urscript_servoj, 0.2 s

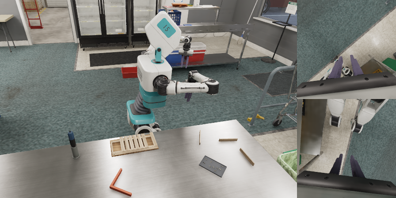R joints 97 24 -101 116 -88 71 -95, 355 -15 99, 0 15 -99, -9 98 15, 32. L joints 125 57 -108 102 -70 97 102, 433 297 262, 0 0 -100, 84 -54 0, 32. Torso joints 310. Base. Camera -344 -1326 1035, 21 81 -55, 97 -24 3
servoj([1.6917, 0.4255, -1.7619, 2.0208, -1.5305, 1.2443, -1.6496]) # right
rq_move(192) # right
servoj([2.1737, 0.9940, -1.8786, 1.7887, -1.2135, 1.7010, 1.7748]) # left
rq_move(192) # left
set_torso([0.310])
set_base([0.000, 0.000, 0.0000])

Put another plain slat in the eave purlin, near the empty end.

servoj([1.6929, 0.4263, -1.7616, 2.0251, -1.5317, 1.2444, -1.6458]) # right
servoj([2.1771, 0.9965, -1.8771, 1.7932, -1.2122, 1.7035, 1.7777]) # left
set_base([0.045, 0.000, -0.0053])
